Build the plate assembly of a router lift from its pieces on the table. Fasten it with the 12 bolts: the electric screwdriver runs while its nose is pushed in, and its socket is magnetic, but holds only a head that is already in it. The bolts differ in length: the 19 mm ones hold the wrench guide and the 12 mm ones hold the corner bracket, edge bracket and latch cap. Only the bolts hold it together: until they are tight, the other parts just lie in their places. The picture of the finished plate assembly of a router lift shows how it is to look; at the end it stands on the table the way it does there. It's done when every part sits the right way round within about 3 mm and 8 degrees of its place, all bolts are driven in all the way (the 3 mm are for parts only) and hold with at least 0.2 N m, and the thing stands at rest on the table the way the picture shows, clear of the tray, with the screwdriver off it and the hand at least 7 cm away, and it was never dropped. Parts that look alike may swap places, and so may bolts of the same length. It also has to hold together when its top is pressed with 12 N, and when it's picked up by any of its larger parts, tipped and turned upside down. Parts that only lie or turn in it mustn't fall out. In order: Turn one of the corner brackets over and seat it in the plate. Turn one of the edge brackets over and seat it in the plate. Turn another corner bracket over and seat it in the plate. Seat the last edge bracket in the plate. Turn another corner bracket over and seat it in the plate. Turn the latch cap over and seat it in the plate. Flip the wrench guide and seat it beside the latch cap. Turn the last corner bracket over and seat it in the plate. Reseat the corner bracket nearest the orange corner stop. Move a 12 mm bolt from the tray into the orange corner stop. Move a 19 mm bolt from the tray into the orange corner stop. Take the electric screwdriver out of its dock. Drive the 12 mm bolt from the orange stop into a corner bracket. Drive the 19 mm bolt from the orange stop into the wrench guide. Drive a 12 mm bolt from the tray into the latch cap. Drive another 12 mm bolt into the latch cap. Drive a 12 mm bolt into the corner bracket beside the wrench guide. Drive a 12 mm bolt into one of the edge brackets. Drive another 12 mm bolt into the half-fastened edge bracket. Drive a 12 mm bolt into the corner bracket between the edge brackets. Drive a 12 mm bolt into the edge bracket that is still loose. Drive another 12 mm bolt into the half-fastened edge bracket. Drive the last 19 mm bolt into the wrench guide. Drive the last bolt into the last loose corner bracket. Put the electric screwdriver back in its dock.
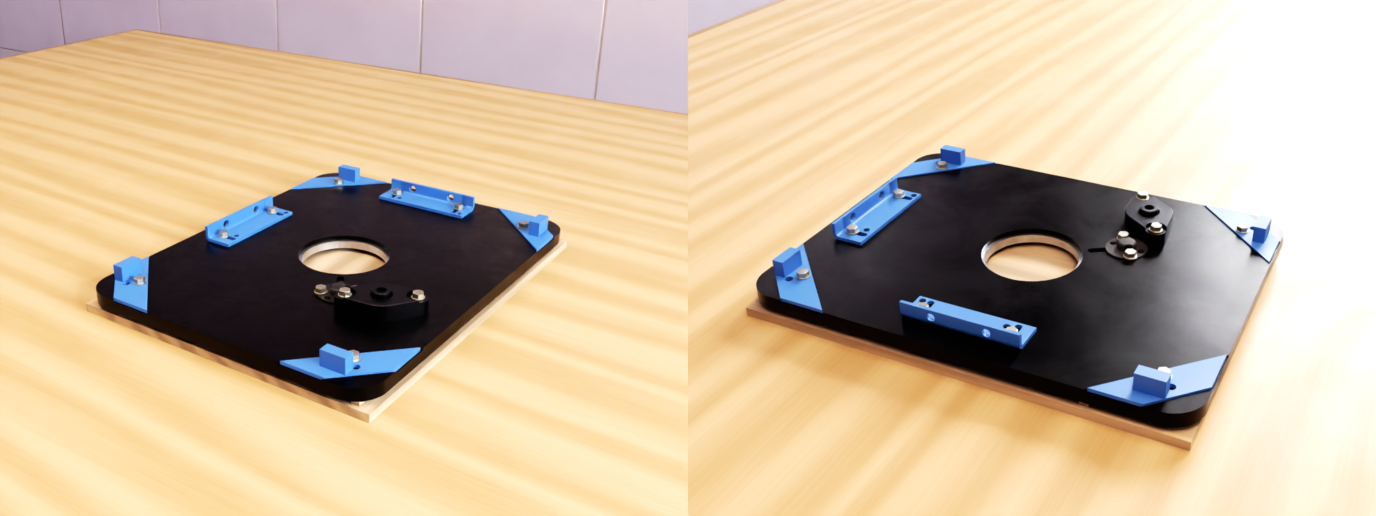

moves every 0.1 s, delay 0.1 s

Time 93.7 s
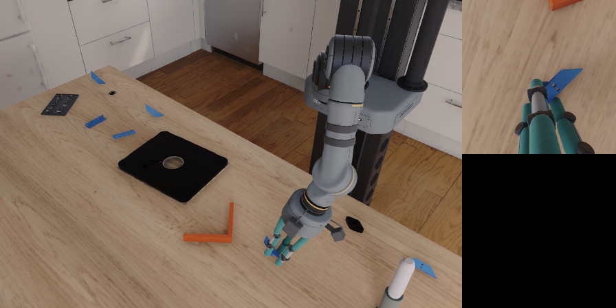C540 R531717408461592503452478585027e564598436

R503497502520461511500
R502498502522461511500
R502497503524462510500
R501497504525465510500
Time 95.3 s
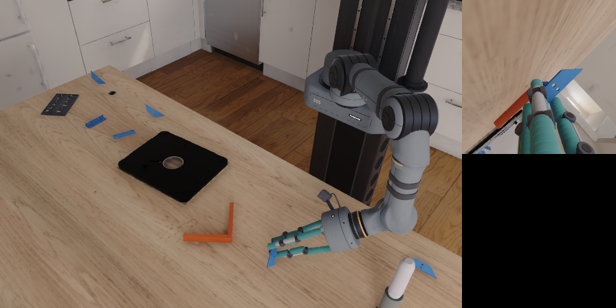C540 R531715412411545508497511401027e595625422

R500492499541482509500
R499492498542484509500
R499492497542486509500
R500492497544487509500
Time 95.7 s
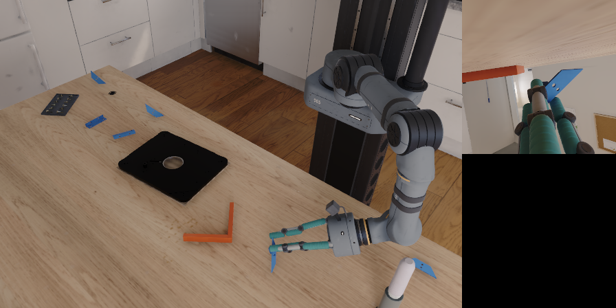C540 R531711411404528509513568428027e599634421

R500492497544490508500
R501492496543492508500
R501495496537494507500
R502498497529495506500
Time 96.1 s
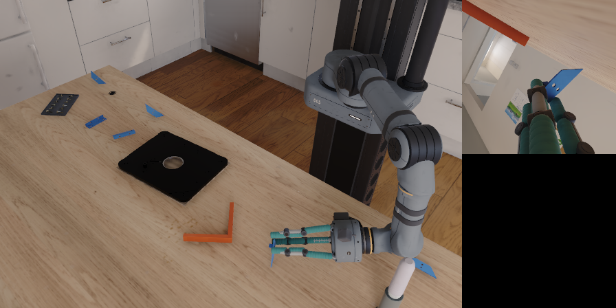C540 R531708410401512509510598482027e601643421

R502502499518497503500
R505505499508499499500
R509506498502499496500
R513507498500499494500
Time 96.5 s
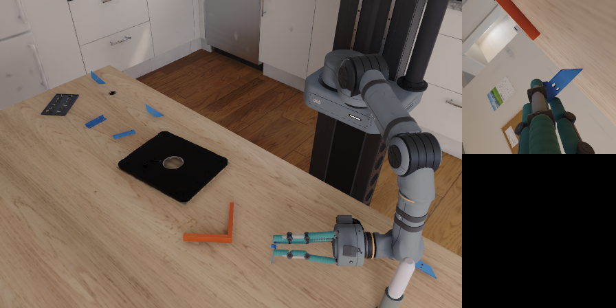C540 R532709409401509509509600499027e602647422

R515510498499500493500
R515512498499500493500
R513514498500500492500
R511514498500500492500
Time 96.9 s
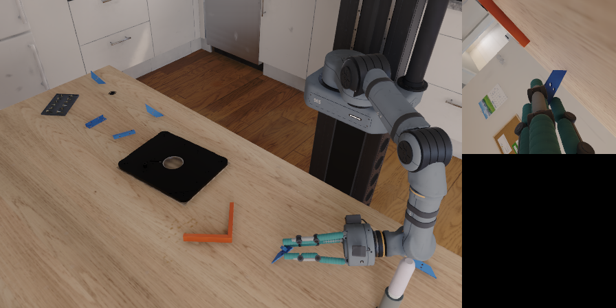C540 R540713409402519508519598499027e608643422

R508515499499500492500
R507515499499500493500
R505512499499500494500
R503508500499500496517
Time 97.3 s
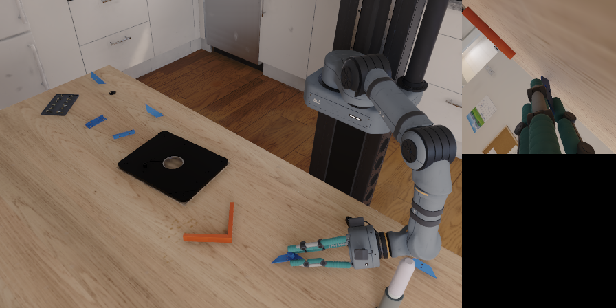C540 R543719408404528508528596498027e609642422

R502504500
R501501500500500499500
hold
hold
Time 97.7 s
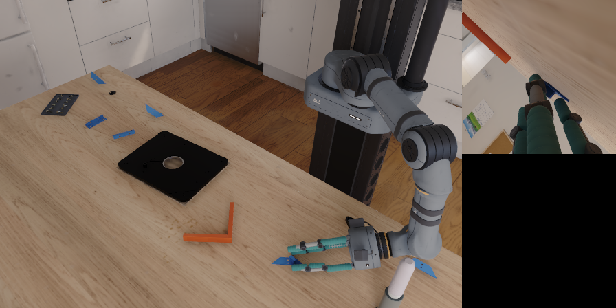C540 R543720408405530507530595497044e609642422

hold
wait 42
R500499500
R499495500
R499490500499501499500
